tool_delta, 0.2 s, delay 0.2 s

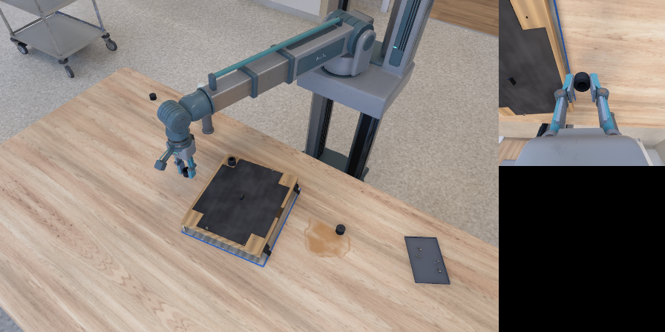R -210 903 760, 1 100 1, -88 0 48, 27. Base. Camera 1032, -1 76 65, 100 2 0

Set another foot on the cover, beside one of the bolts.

R575431517500501482473 B500500500
